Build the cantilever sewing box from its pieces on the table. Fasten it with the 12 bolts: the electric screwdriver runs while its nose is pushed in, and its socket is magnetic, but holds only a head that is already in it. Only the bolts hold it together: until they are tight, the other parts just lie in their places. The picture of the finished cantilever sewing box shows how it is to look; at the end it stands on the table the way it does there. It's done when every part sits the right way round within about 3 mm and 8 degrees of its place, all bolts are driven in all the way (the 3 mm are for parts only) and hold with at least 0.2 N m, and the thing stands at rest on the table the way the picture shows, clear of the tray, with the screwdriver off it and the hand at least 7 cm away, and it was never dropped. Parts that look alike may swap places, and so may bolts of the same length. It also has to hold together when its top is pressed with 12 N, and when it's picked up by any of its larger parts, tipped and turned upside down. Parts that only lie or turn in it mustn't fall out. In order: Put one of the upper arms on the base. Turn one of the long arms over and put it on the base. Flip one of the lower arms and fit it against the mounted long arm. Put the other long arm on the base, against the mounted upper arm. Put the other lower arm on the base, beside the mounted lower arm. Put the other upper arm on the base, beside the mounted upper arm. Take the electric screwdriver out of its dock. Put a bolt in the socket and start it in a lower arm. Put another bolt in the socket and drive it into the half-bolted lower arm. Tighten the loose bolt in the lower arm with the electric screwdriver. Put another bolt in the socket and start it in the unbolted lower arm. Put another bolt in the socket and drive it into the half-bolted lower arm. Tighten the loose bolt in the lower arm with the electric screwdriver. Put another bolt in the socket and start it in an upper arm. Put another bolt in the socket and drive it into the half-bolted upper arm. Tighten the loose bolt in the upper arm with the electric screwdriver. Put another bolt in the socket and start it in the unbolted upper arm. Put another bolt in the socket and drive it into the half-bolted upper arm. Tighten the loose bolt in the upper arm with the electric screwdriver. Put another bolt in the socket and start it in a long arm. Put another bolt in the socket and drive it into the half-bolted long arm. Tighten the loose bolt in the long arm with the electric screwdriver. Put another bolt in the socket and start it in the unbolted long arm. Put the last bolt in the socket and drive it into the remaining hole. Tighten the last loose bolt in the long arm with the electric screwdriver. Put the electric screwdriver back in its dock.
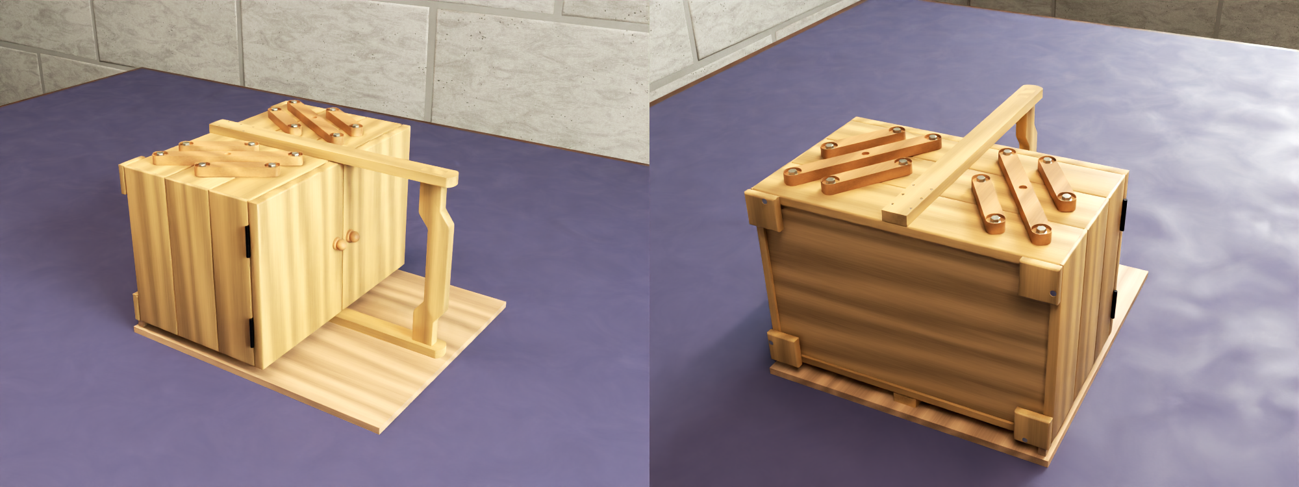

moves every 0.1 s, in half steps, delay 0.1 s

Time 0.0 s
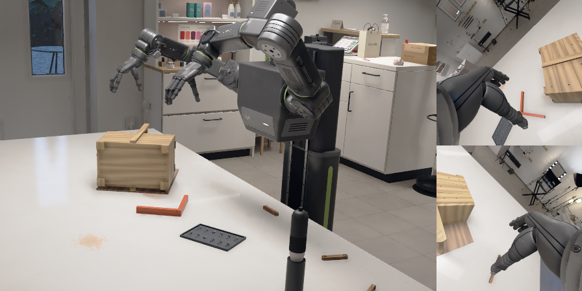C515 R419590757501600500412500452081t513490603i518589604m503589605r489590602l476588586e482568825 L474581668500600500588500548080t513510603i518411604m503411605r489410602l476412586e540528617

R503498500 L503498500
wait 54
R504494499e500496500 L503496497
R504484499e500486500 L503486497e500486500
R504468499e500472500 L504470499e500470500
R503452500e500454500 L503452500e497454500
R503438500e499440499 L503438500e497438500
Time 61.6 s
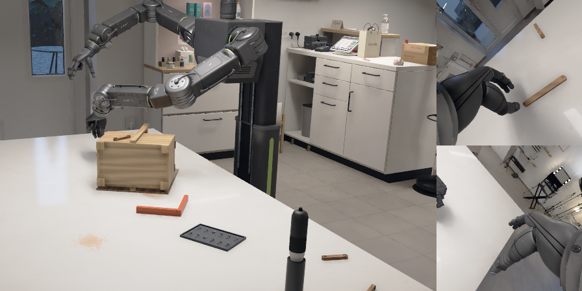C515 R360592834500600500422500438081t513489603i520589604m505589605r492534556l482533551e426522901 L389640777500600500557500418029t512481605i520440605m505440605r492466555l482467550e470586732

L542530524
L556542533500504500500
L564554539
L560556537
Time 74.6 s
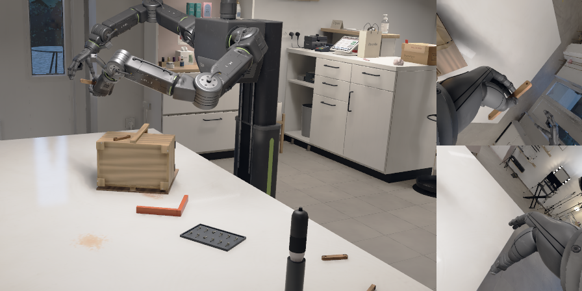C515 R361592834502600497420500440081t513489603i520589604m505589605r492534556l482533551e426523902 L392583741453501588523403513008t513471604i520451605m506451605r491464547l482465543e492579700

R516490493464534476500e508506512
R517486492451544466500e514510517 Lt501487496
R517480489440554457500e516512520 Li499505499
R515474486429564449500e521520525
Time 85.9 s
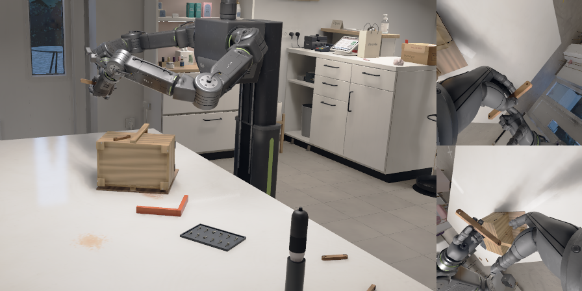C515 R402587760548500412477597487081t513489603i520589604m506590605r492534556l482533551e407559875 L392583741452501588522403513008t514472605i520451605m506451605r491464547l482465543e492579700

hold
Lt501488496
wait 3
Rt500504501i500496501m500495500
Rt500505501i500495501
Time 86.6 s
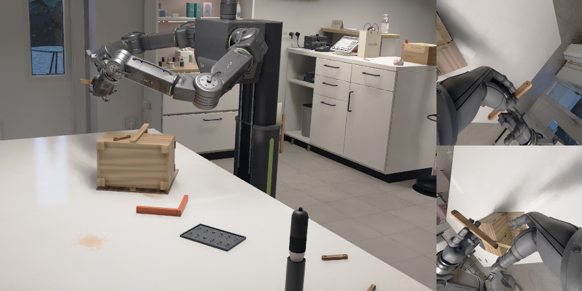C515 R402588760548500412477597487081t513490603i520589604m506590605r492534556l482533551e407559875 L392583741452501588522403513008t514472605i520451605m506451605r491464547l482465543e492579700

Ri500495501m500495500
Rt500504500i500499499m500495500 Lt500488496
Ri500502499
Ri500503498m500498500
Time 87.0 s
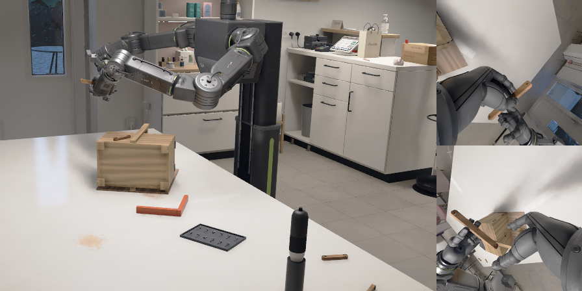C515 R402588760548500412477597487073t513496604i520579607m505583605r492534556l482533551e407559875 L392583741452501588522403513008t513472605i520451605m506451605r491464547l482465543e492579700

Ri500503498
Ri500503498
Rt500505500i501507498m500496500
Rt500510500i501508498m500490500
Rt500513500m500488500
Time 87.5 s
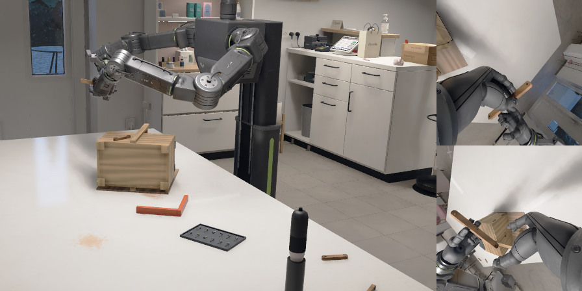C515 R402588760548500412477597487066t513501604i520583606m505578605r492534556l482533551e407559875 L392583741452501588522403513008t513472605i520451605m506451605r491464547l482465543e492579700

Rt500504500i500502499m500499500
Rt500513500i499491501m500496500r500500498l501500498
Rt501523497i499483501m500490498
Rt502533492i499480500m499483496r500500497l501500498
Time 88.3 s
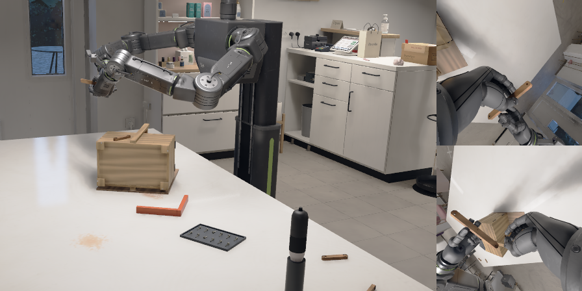C515 R402588760548500412477597487007t514537599i519560605m505554603r492534552l482533547e407559875 L392583741452501588522403513008t513472605i520451605m506451605r491464547l482465543e492579700

R501498501
Ri500499500m500502501r500500502l500500501
Rl500500501
hold
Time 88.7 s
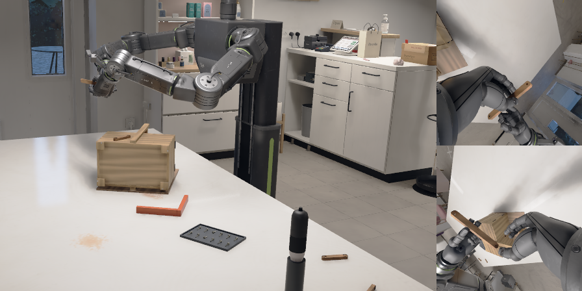C515 R402588760548500412477597487029t512519604i519560605m505560605r492534556l482533550e407559875 L392583741452501588522403513008t513472605i520451605m506451605r491464547l482465543e492579700

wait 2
B498503500
B491512500
B482525500
B475535500
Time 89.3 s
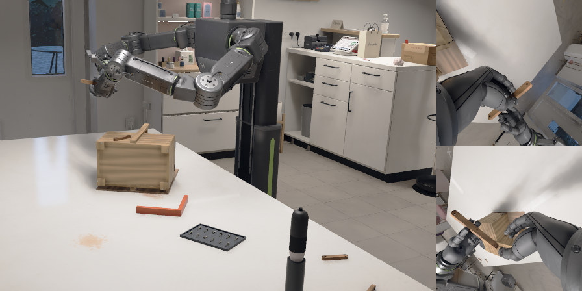C515 R404588759548499412478597487029t512519604i519560605m505560605r492534556l482533550e413559872 L394584740452501588522403513008t513472605i520451605m506451605r491464547l482465543e499579697

B470543500
B467547500
B466547500
B468544500
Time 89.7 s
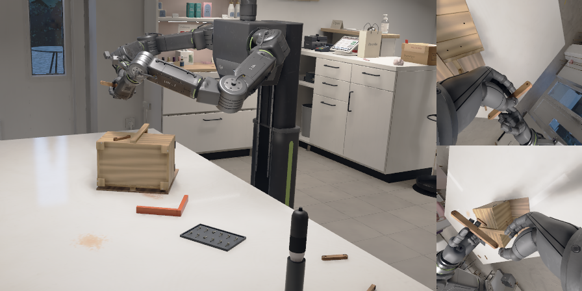C515 R427587748548500412477596488029t512519604i519560605m505560605r492534556l482533550e435559862 L417583728452500588523403513008t513472605i520451605m506451605r491464547l482465543e520579687

B473538500
B480529500
R497502503499500499500 B488517501
hold
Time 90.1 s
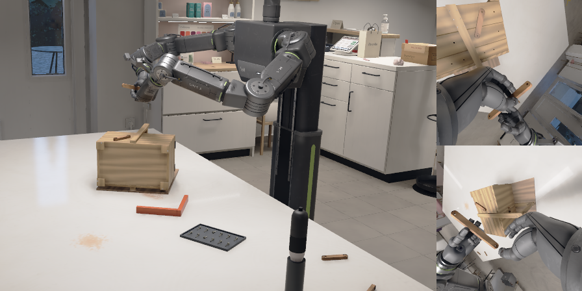C515 R444587740548500412477596488029t512519604i519560605m505560605r492534556l482533550e449560854 L434583720452500588523403513008t513472605i520451605m506451605r491464547l482465543e534579680

hold
hold
hold
hold
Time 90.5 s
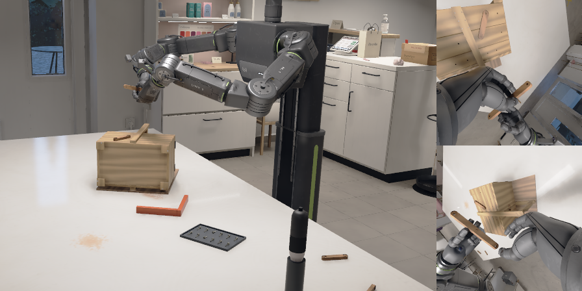C515 R442588741548499412478597487029t512519604i519560605m505560605r492534556l482533550e449560854 L432584721452501588522403513008t513472605i520451605m506451605r491464547l482465543e534579680

hold
hold
hold
hold
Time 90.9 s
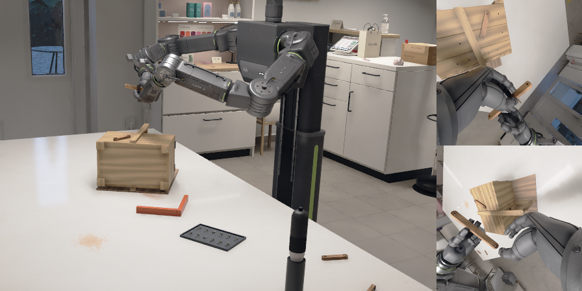C515 R443588740548499412478597487029t512519604i519560605m505560605r492534556l482533550e449560854 L433583720452501588522403513008t513472605i520451605m506451605r491464547l482465543e534579680

hold
hold
hold
hold
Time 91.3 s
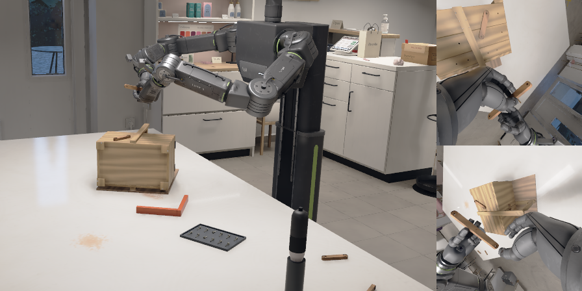C515 R443588740548499412478597487029t512519604i519560605m505560605r492534556l482533550e449560854 L433583720452501588522403513008t513472605i520451605m506451605r491464547l482465543e534579680

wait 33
Lt502488496
hold
hold
Lt501488496
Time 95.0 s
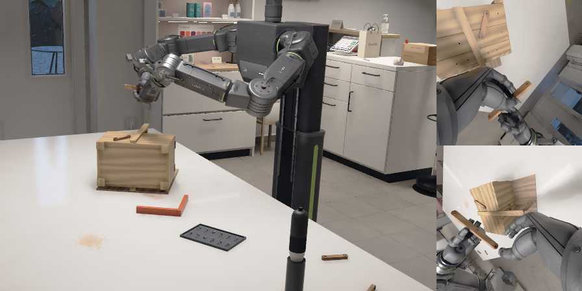C515 R443588740548499412478597487029t512519604i519560605m505560605r492534556l482533550e449560854 L433583720452501588522403513008t514472605i520451605m506451605r491464547l482465543e534579680

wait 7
Lt500488496
hold
hold
hold
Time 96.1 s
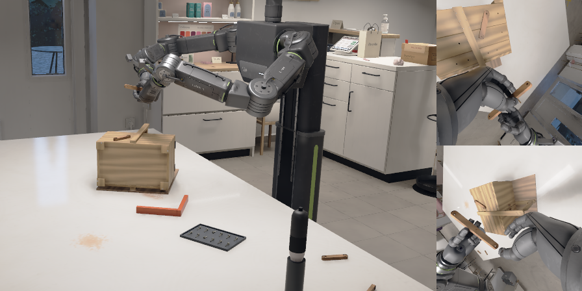C515 R443588740548499412478597487029t512519604i519560605m505560605r492534556l482533550e449560854 L433583720452501588522403513008t513472605i520451605m506451605r491464547l482465543e534579680

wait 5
R499496496
R492494488
R481488474501498499500 Lm499506498
R473484462503498497500
R476482451
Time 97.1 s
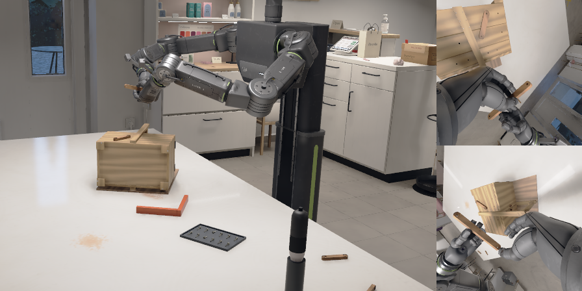C515 R441587738549499413478597487029t512519604i519560605m505560605r492534556l482533550e448560850 L433583720452501588522403513008t513472604i520451605m505451606r491464547l482465543e534579680

R482486449501498499500 Lm500506497
R493490455
R502492465
R508496476500500500500
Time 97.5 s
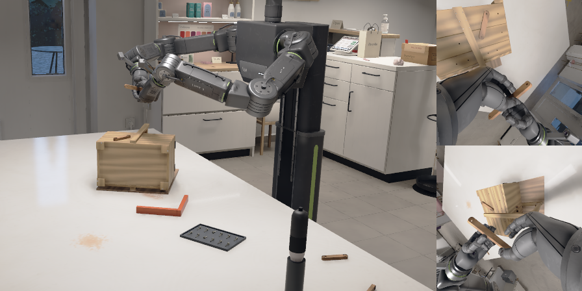C515 R438585730550500413479597488029t512519604i519560605m505560605r492534556l482533550e446560842 L433583720452501588522403513008t513472604i520451605m505451606r491464547l482465543e534579680

R509498486
hold
hold
Lt501488496
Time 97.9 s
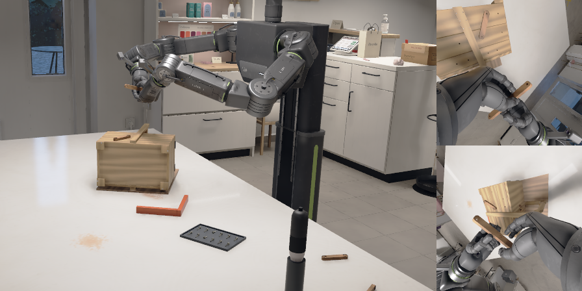C515 R439585727550500413480597488029t512519604i519560605m505560605r492534556l482533550e446560841 L433583720452501588522403513008t513472604i520451605m505451606r491464547l482465543e534579680

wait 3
Rt500503500i500497500m500496500
Rt500505500i500496500m500495500
Rt500505500i500496500m500495500
Rt500504500i500496500m500495500
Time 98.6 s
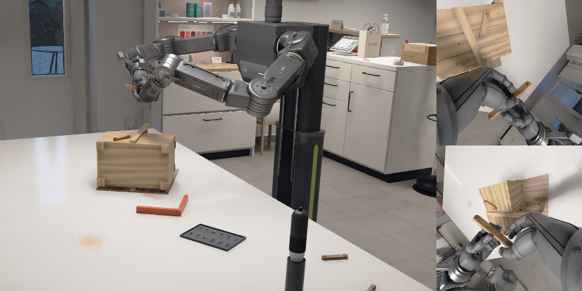C515 R439585727550500413480597488022t512522604i519557605m505556605r492534556l482533550e446560841 L433583720452501588522403513008t513472604i520451605m505451606r491464547l482465543e534579680

Rt500504500i500496500m500495500
Rt500504500i500496500m500495500
Rt500504500i500496500m500495500
Rt500504500i500495500m500494500
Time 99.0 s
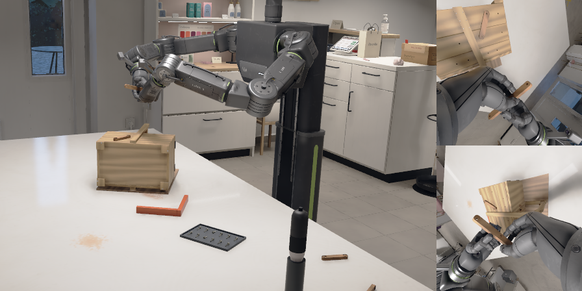C515 R439585727550500413480597488012t513527604i519552605m505551606r492534556l482533550e446560841 L433583720452501588522403513008t513472605i520451605m505451605r491464547l482465543e534579680

Ri500495500m500499500
Rt500499500
Rt500506498i500499499m500496498r500500499
Rt501511497i499497498m499493497r500500498l500500498
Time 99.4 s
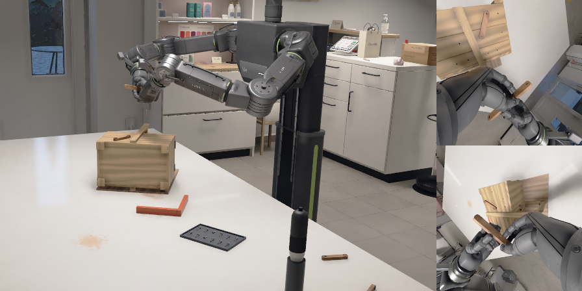C515 R439585727550500413480597488011t513526605i520549606m506550606r492534556l482533550e446560841 L433583720452501588522403513008t513472605i520451605m505452605r491464547l482465543e534579680

Rt501514496i499495498m499493497r500500497
Rt501513496l501500498 Li498507497
Rm500493497r500500498l501500498
Rr500500498 Li499507498
Rr500500498l500500498
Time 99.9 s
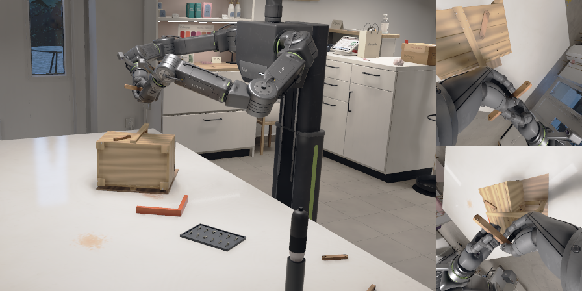C515 R439585727550500413479597488008t513528605i520549605m505549606r492534552l483533547e446560841 L433583720452501588522403513008t513472605i519451605m505452605r491464547l482465543e534579680

Rr500500498l500500498
Rr500500498
Rr500500498l500500498 Lt500492498i499504498m500503498
Rr500500498l500501498 Lt500499500i500501500m500501500
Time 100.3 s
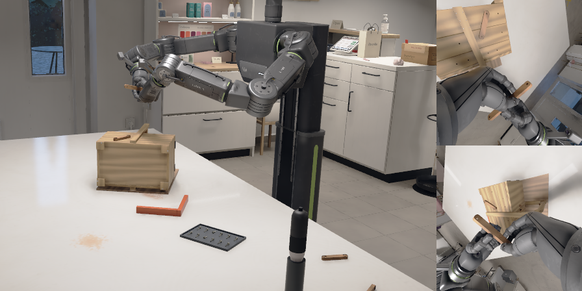C515 R439585727550500413479597488008t513528605i520549605m506549606r492534550l483533545e446560841 L433583720452501588522403513008t513472605i520451605m505452605r491464547l482465543e534579680

Rr500501498 Lt500501500i500499500m500499500
Lt500501500i500498500m500498500
Rl500501499 Lt500502500i500498500m500498500
Rr499501499 Lt500502500i500497500m500497500
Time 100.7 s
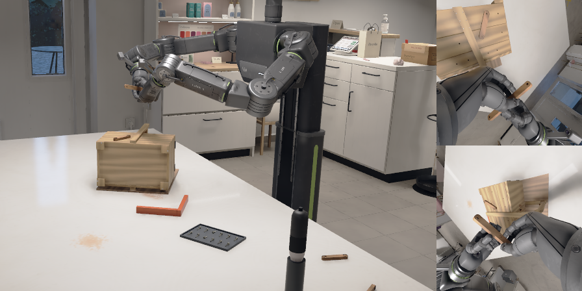C515 R439585727550500413479597488008t513528605i520549605m506549606r492535548l482534543e446560841 L433583720452501588522403513012t513474605i520449605m506450605r491464547l482465543e534579680

Ri499494498 Lt500506500i500493500m500492500r500501502l500501502
Rr500501499l500501500 Lt500507500i500492500m500491500r500502503
Lr500502506l501502505
Rr500501500 Ll500500503
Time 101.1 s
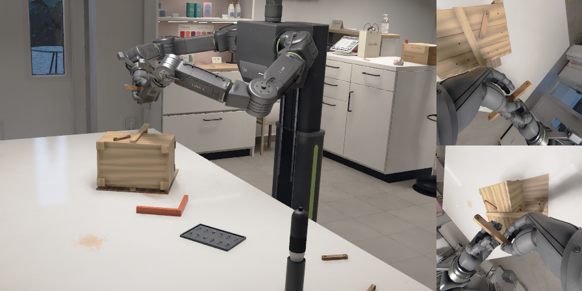C515 R439585727550500413480597488008t513528605i520549605m506549606r492536547l482535543e446560841 L433583720452501588522403513027t513481605i520441605m506441605r491466550l482466545e534579680

Lr500500503l500500503
Li500499500r500500502
Lr500500502l501501502
Ll501501502
Ll500500501
Ll500500501
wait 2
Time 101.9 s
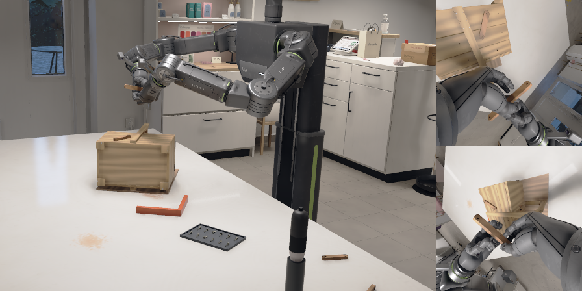C515 R439585727550500413480597488008t513528605i520549605m506549606r492536547l482535543e446560841 L433583720452501588522403513029t513482605i520440605m506440605r491466555l482467550e534579680

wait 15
L503498500
R498498507 L506498495
R494498517 L512498486
R488498528 L518498475
R483498535 L524498467
R482498536 L522498465
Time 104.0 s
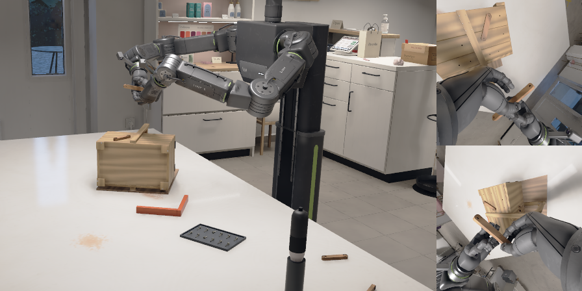C515 R438585730550500413479597488008t513528605i520549605m506549606r492536547l482535543e446560843 L435583718452501588522403513029t513482605i520440605m506440605r491466555l482467550e536579678

R484496532 L519498471
R490498521 L512498481
Rt502512496
hold
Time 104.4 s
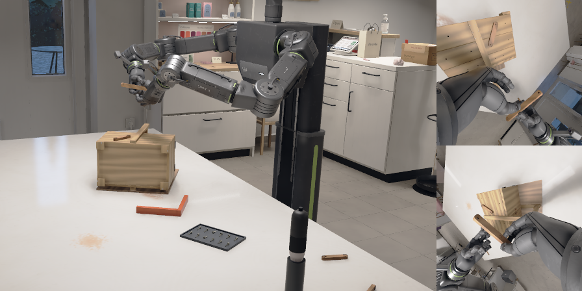C515 R435584735550500413479597488008t513528605i520549605m506549606r492536547l482535543e447560846 L437583713452501588522403513029t513482605i520440605m506440605r491466555l482467550e538579677

hold
R501498501t501512496
hold
hold
hold
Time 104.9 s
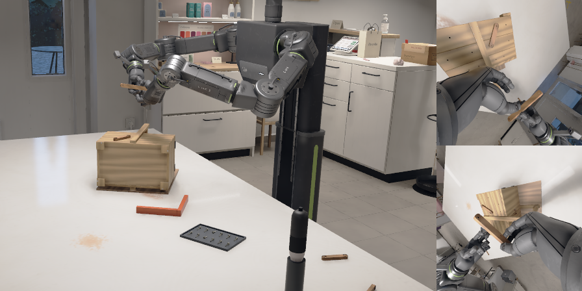C515 R435584735550500413479597488008t513528605i520549605m506548606r492536547l482535543e447560846 L437583713452501588522403513029t513482605i520440605m506440605r491466555l482467550e539579677

hold
Rt500512496 L506500497497502500500
L509500492493504501500
L518500481487510504500
L525500471480514505500e510478485
L532500461473520506500e515464475
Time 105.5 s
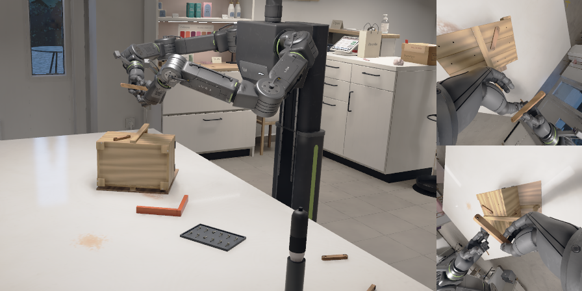C515 R434584735550500413480597488008t513528604i520549605m506548606r492536547l482535543e447560846 L440583710456505590524405518029t513482605i520440605m506440605r491466555l482467550e540577676

L539500454467524509500e521454469
L542500449463526510500e523450470
L544500447463526510500e525450471
L543502446462526509500e523450472
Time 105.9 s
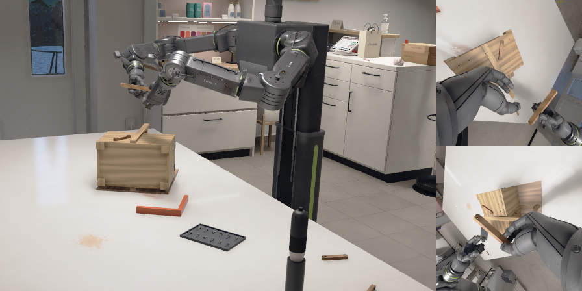C515 R435584735550500413479597488008t513528604i520549605m506548606r492536547l482535543e447560846 L446584702468521592533411532029t513482605i520440605m506440605r491466555l482467550e544570671

L543502446462526509500e523450475
L543502446462528509500e523452478
L542500449462528509500e526452481
L544500450462528509500
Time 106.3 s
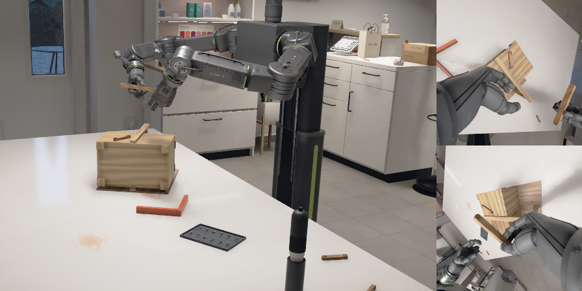C515 R435584735550500413479597488008t513528604i520549605m506548606r492536547l482535543e447560846 L453586693480540590543421544029t513482605i520440605m506440605r491466555l482467550e549562666

L544500450462526509500e529456484
L544502450462526509500
L545500449460526510500e531462487
L544502450460528510500
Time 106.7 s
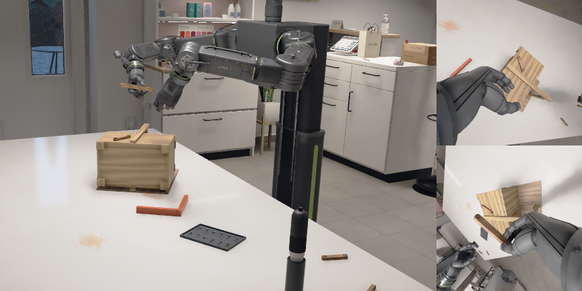C515 R435584735550500413479597488008t513528604i520549605m506548606r492536547l482535543e447560846 L461587685490558581554435553029t513482605i520440605m506440605r491466555l482467550e554555664

L544500450462528509500
L545502452462528509500
L545502452462526509500
L545502452462526509500
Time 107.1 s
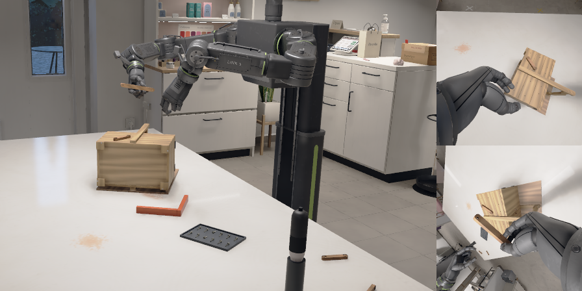C515 R435584735550500413480597488008t513528604i520549605m506548606r492536547l482535543e447560846 L468588676498574568566450556029t513482605i520440605m506440605r491466555l482467550e561553662

L544502453462526509500
L545502452462528509500
L547504453462528509500
L547504453462526509500
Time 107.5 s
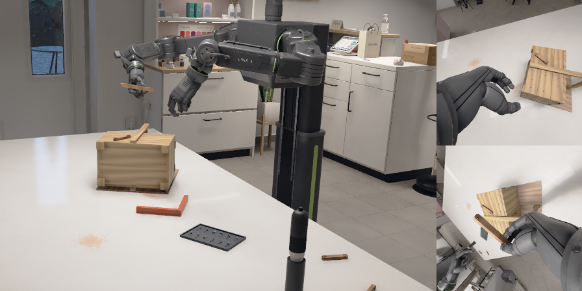C515 R435584735550500413479597488008t513528604i520549605m506548606r492536547l482535543e447560846 L475589667503587550577466555029t513482605i520440605m506440605r491466555l482467550e568551662

L547504453462526509500
L547504453462526509500
L546504456462528509500
L548502455462528509500
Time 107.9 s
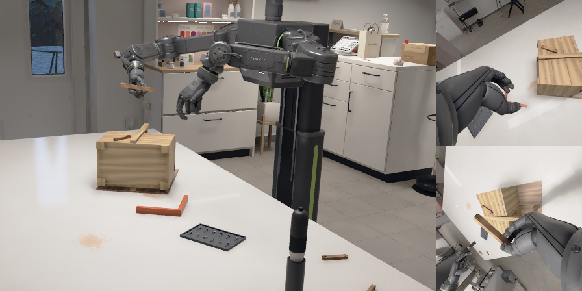C515 R435584735550500413479597488008t513528604i520549605m506548606r492536547l482535543e447560846 L483590659504596529586482548029t513482605i520440605m506440605r491466555l482467550e577550662

L548502455462526509500
L545502457464524509500
L539504460466522508500
L531504468473518506500
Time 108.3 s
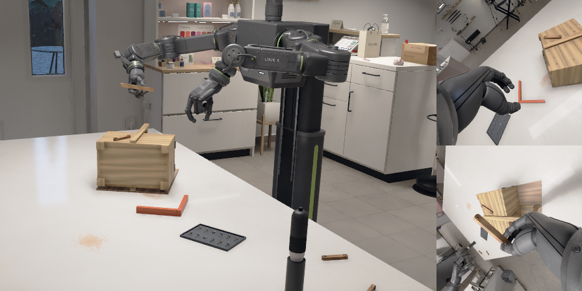C515 R435584735550500413479597488008t513528604i520549605m506548606r492536547l482535543e447560846 L490591650502600508593495538029t513482605i520440605m506440605r491466555l482467550e586549663

L522502479482514504500
L513500488489508503500
L507500496
hold
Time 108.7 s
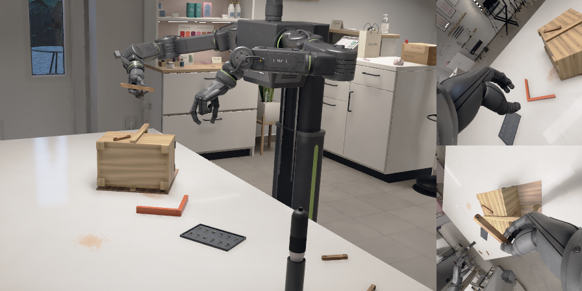C515 R435584735550500413479597488008t513528604i520549605m506548606r492536547l482535543e447560846 L492591647500600500595500532029t513482605i520440605m506440605r491466555l482467550e589549663

hold
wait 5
R503500500500498503500
R504502496504494507500
R506506489505490514500
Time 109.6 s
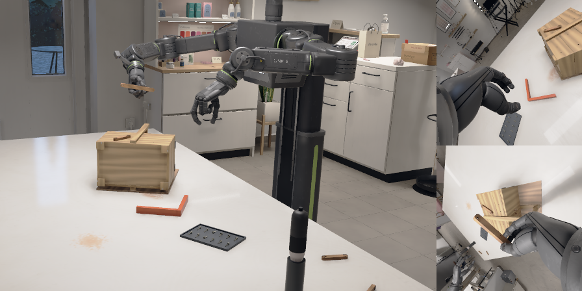C515 R435585734551501414478597488008t513528604i520549605m506548606r492536547l482535543e447560846 L492591647500600499595500532029t513482605i520440605m506440605r491466555l482467550e590549664

R508508482509486521500
R509510475512482530500
R512512472513478534500
R512512469513476537500
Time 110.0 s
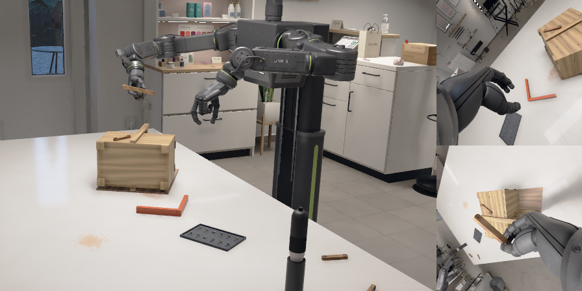C515 R436587731558514420465593491008t513528604i520549605m506548606r492536547l482535543e445558840 L492591647500600499595500532029t513482605i520440605m506440605r491466555l482467550e590549664

R514514468515474539500
R512514466515474539500
R514514468515476539500
R514514468515476539500t500512496
